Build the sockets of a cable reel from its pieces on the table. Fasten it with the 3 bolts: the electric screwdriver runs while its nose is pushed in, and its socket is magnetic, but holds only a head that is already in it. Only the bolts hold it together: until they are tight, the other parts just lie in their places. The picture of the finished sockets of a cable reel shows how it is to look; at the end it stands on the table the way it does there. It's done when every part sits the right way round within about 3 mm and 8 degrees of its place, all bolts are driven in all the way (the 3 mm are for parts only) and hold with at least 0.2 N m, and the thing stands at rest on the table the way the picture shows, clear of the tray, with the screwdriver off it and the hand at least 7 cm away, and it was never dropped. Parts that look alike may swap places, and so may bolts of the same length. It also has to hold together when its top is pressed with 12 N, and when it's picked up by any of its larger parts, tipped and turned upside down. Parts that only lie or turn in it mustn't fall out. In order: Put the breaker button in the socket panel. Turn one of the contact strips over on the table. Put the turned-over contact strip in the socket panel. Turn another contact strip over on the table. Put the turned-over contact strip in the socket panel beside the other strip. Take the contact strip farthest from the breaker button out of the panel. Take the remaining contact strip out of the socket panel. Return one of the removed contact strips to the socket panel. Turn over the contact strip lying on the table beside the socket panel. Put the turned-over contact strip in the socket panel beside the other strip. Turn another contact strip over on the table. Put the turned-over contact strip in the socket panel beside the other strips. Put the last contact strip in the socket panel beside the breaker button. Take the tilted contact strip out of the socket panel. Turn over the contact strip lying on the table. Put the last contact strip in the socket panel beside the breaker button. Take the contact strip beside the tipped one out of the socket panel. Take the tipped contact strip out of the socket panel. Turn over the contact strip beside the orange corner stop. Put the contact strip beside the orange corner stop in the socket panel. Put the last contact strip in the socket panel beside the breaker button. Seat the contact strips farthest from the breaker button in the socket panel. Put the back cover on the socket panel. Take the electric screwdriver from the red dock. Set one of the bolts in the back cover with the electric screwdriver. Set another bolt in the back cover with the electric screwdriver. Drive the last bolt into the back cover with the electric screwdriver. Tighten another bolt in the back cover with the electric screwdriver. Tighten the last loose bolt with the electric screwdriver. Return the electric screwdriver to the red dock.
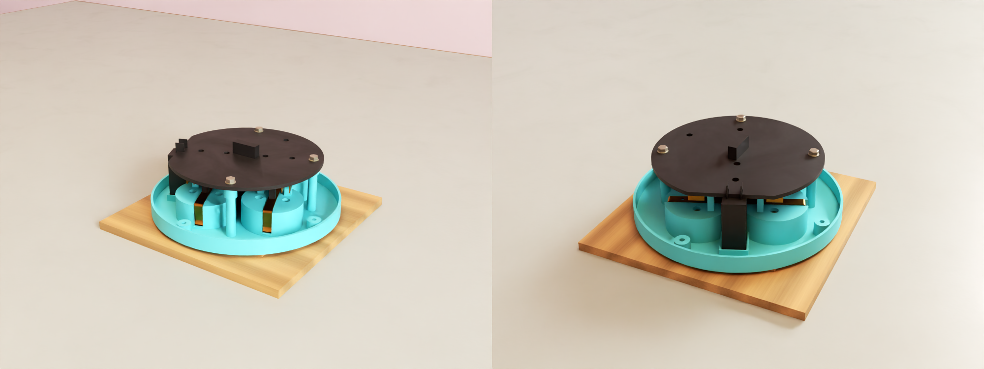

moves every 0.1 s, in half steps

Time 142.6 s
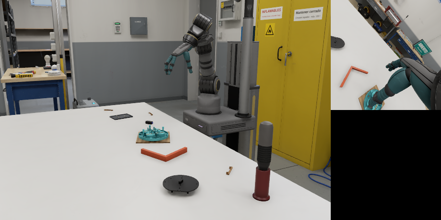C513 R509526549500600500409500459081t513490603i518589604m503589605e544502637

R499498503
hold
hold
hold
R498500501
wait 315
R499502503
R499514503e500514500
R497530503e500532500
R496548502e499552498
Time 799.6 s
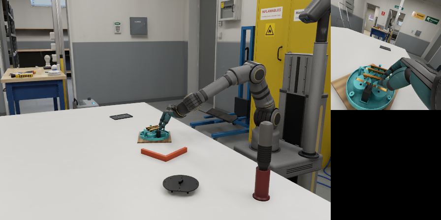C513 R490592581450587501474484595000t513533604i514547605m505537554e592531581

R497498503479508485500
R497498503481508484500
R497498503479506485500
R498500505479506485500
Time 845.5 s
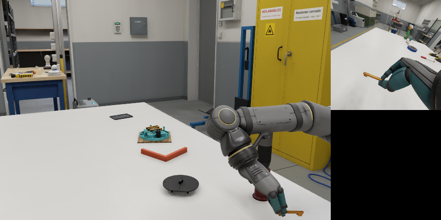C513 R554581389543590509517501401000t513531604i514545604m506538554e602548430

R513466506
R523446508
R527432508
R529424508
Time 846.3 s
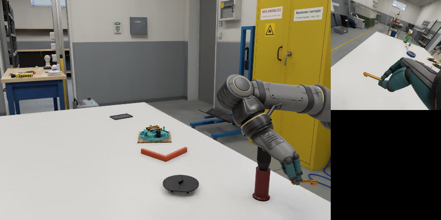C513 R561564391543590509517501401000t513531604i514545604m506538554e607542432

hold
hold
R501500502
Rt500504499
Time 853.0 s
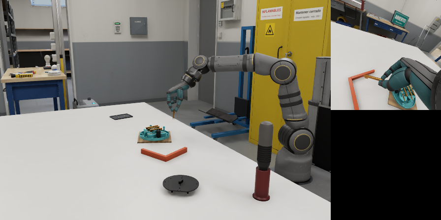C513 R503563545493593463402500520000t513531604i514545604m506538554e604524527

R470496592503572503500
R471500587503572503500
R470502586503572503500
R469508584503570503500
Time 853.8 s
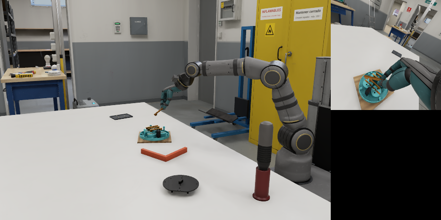C513 R493569574467593482447497584000t513531604i514545604m506538554e594527524

R494602517503536501500
R500586504503524501500
R503564501502516499500
R502540499
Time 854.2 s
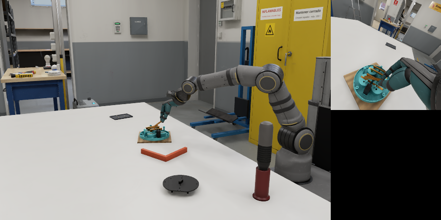C513 R492584576464593489462496592000t513531604i514545604m506538554e589530519

R502522499
R500508500500502500500
hold
hold
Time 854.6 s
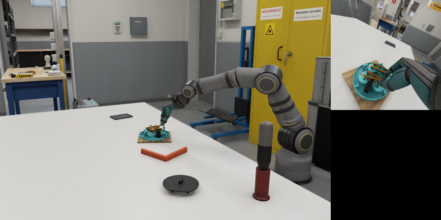C513 R492586576464593490464496593000t513531604i514545604m506538554e588530518

hold
hold
Rt501506498
hold
hold
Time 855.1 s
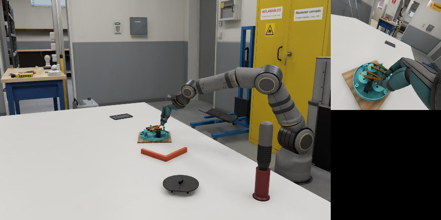C513 R492586576464593490464496593000t513532604i514545604m506538554e588530518

hold
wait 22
R500504500497500508500
R501510502492498518500
R503518503488498529500
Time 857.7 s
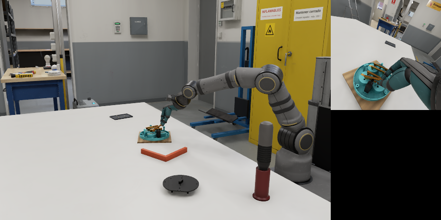C513 R492587576461591488464496593000t513532604i514546605m506538554e589530519

R502520506484496535500
R502520506483498533500
R500518506488498529500
R500514504493500516500
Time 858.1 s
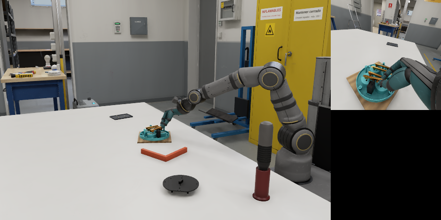C513 R492590577445581480463498593000t513532604i514546605m506538554e593528525

R499512503499500503500
R498508501
R497504499502500495500
hold
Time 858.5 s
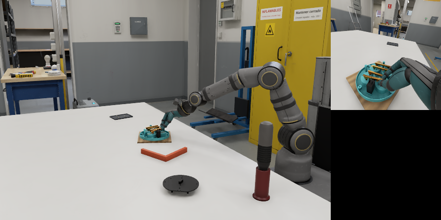C513 R492592577444580479463498593000t513532604i514546605m506538554e593528525

R499500498
hold
hold
hold
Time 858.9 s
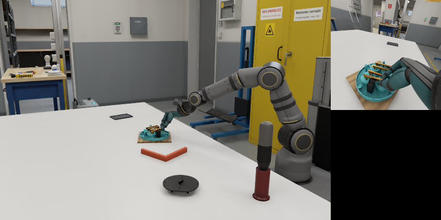C513 R492592577445581480463498593000t513532604i514546605m506538554e592528525

hold
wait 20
R500500500505500507500
R501500497512498514500
R500500496523494519500t500505499
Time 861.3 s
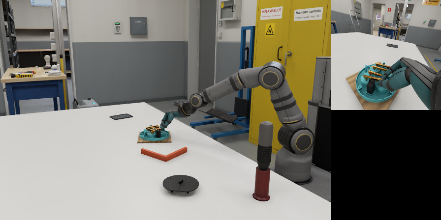C513 R492592577441579483462492592000t513532604i514546605m506538554e593528525

R502500495531490518500
R500500496536488514500
R500500496536488509500
R500500496529490503500t501506498i501495499
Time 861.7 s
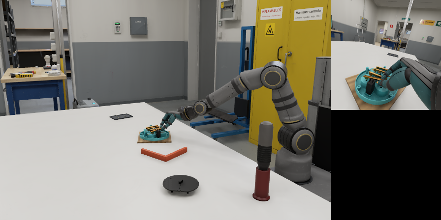C513 R492592577436577494458472586000t513532604i514546605m506538554e594527524

R499500498520494496500
R500502500510500494500
R500502500504506494500i501494498
R500504500502512495500
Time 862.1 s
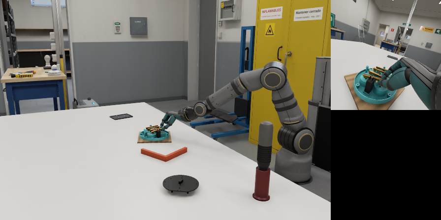C513 R492592577438579499457467584000t513532604i514546605m506538554e593527521

R499500498503516497500
R499502498503516497500
R499498498504516498500
R500500500499514498500
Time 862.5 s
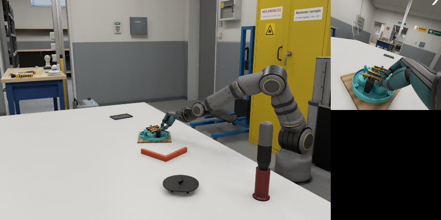C513 R492592577440580506464467587000t513532604i514546605m506538554e590530512

R497498499497514497500
R498500501489512494500
R498500501484510492500
R499500503478510487500
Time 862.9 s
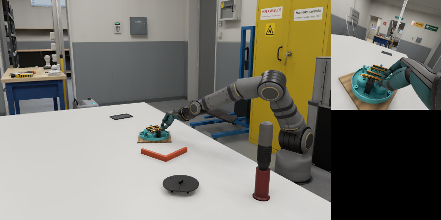C513 R492592577443582504469474591000t513532604i514546605m506538554e587534506

R499500503472510485500
R497498503474508485500
R497498503476508484500
R499498503479508485500
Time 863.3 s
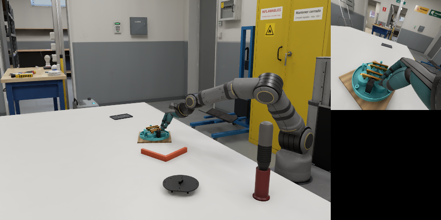C513 R492593577450587495472490596000t513532604i514546605m506538554e583536505

R499498503479508485500
R499498503479506485500
R497498503479504485500
R498498501490498491500
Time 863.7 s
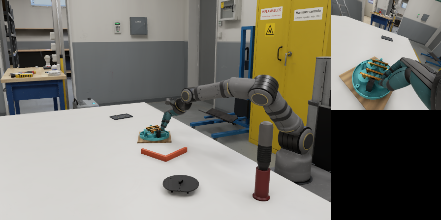C513 R492592577458589486475504597000t513532604i514546605m506538554e580538507

R500498500508488499500
R500500496526480505500
R500500496534480510500i501493498
R501500497521488504500
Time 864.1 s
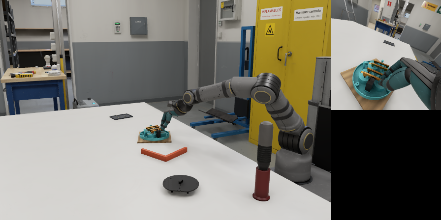C513 R492592577456590493466491594000t513532604i514545605m506538554e582537507

R501500502497500497500e493506499
R498500505476508488500
R496500506466514486500
R496500502481508490500t500504499
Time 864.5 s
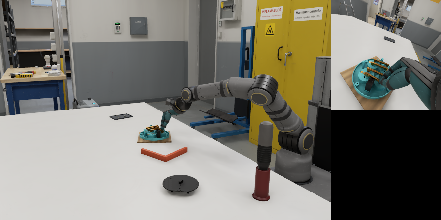C513 R492592577461591485470503595000t514535603i515541604m506538554e580538508

R499500498504498500500t500503499
R500500500500500500500
Rt500503499
hold
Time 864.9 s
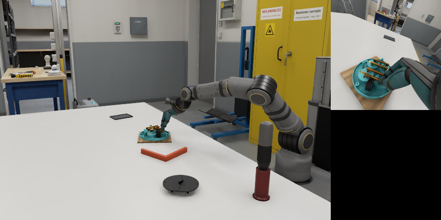C513 R492592577461591484470504595000t513535603i515541604m506538554e579538508

hold
R500500500500500500500
hold
hold
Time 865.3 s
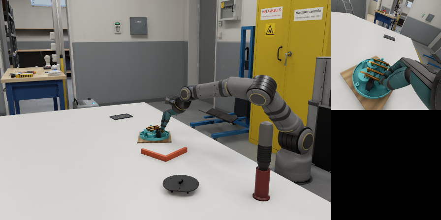C513 R492592577461591484471504595000t513536603i515541604m506538554e579538509

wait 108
R500498500
R500490500
R503482501502498499500
R507474501503492497500
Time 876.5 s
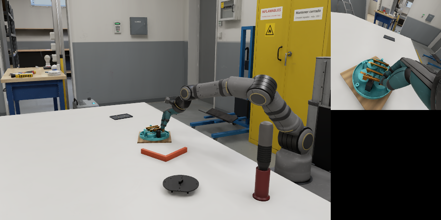C513 R492591577461591484470504595000t513536603i515541604m506538554e579538509

R512472504505482491500
R516476507507478491500
R516482507507480491500
R510490504506486493500
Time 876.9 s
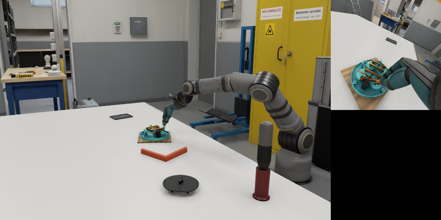C513 R495587578467593484461502592000t513536603i515541604m506538554e582535511

R497502499498504501500
R493504499497508503500
hold
hold
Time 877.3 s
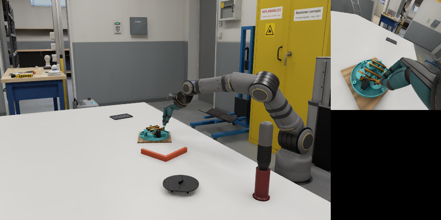C513 R495588578467593484462503593000t513536603i515541604m506538554e582536511

hold
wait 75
R500500500503498501500i500498499m500499501
R500502500508488503500t500499500i499502500m500499503
R500502500514478507500t500493501i499508501m500499506
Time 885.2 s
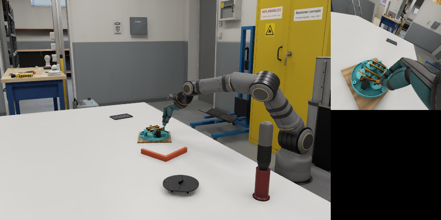C513 R494588578466593485459500591000t513535603i514543604m506537556e582535511

R500504500518470512500t500490501i499511501m500499507
R501504502520468513500i499509501m500500504
R502504499520472511500
R502502499516478508500m499500502
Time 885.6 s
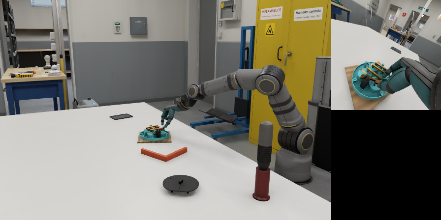C513 R494588578462592489445487582006t513526604i513553605m506537561e588531516

R502502499509486505500
Rm500500501
R500500500
hold
hold
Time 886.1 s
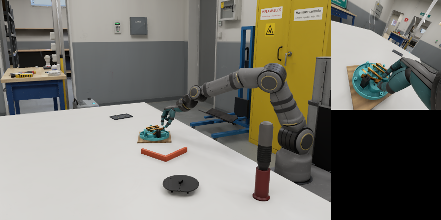C513 R495589578461591489441484579007t513525604i513553605m506537562e591529518

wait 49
R498500501
R496506500
R492510497
R491514495501500502500
R491514493
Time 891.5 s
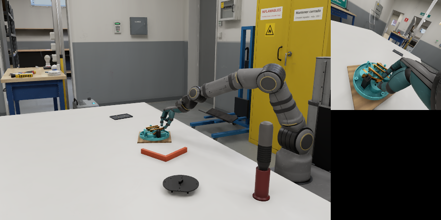C513 R494590578461591490441484579007t513525604i513553605m506537562e590529518

R492514497
R493510499
hold
R497502499
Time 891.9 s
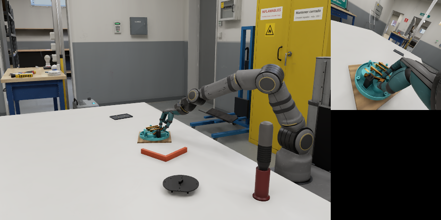C513 R492592577460591490441483579007t513525604i513553605m506537562e589530519

hold
hold
hold
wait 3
Ri499501500
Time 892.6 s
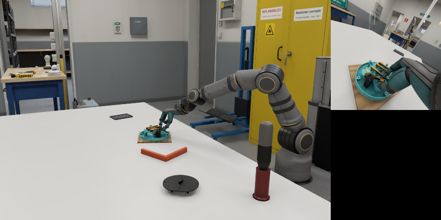C513 R492592577460591490441483579007t513525604i513553605m506537562e589530519

hold
hold
hold
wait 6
Rt500504500i501495500
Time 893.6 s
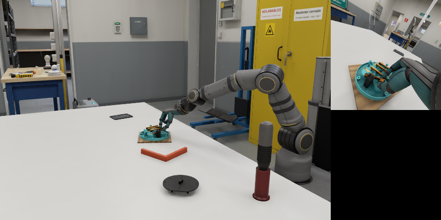C513 R492592577460591490441483579007t513526604i513553605m506537562e589530519

hold
Ri501495500
Rt499504500i500495500
Rt500502500i500497499
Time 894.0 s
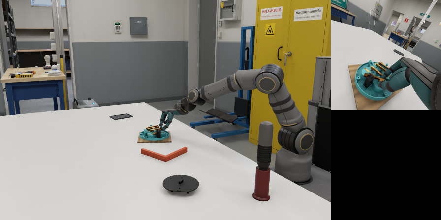C513 R492592577460591490441483579002t513528605i513549606m506537562e589530519

Rt501506498i501493497m500500497
hold
Rt501508498i501492498m500500497
Ri501493498m500500497
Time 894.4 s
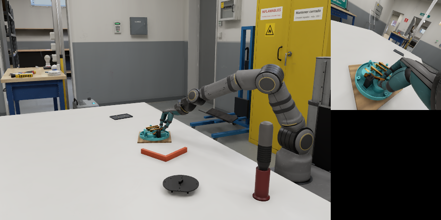C513 R492592577460591490441483579001t513529604i513548605m506537559e589530519

hold
Rm500500497
hold
Rm500500497
hold
R500498500
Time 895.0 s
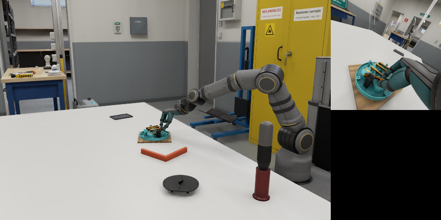C513 R492592577460591490441483579001t513529605i513547605m506537555e589530519

R500496500
R500490500m500501500
R500488500
R500486500
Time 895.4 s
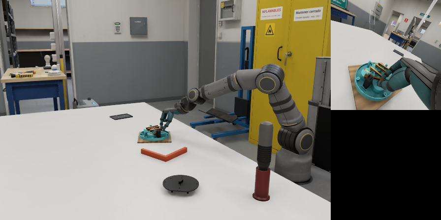C513 R493591577460591490441483579001t513529605i513548605m506538554e589530518

R500486500
R499484503
R499484503
R498484501
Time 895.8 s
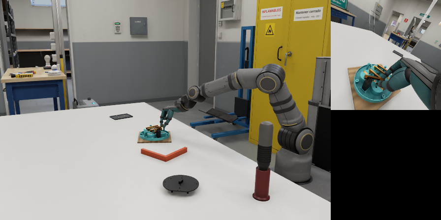C513 R493588577460591490441483579002t513529605i513548605m506538554e590530518

R498482501
R498482501
R498482501
R499484498
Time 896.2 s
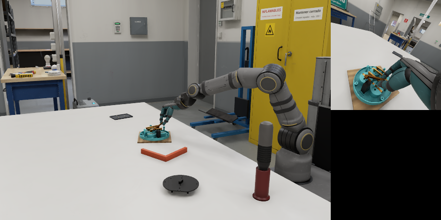C513 R492586578460591490441483579002t513529605i513548605m506538554e590529518

R500486500
R500490500
hold
hold
